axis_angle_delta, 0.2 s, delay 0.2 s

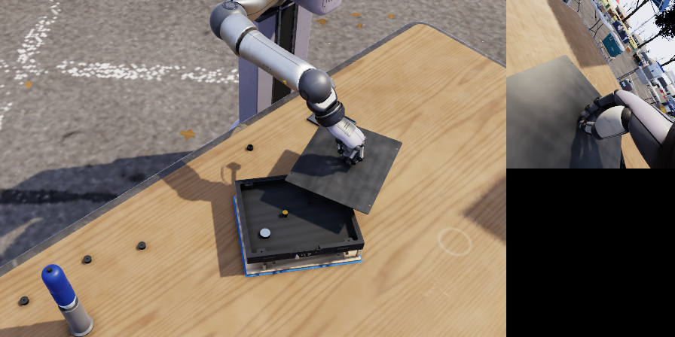R 541 -400 887, 1 -1 -100, 95 30 0, 3, tips 13 31 104, 19 47 105, 5 48 105, -8 36 47. Base. Camera 984 -1098 1788, -47 44 -77, 67 75 1

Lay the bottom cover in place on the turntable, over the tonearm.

position: 0.1 -5.8 0.0; rotation: -0.03 -0.01 -1.00 18.5; gripper: 0.0; thumb: 0.1 1.1 -0.3; index: -0.1 -0.7 -0.3; middle: 0.0 -0.4 -0.2; ring: 0.0 0.0 0.0
base: 0.0 0.0 0.0
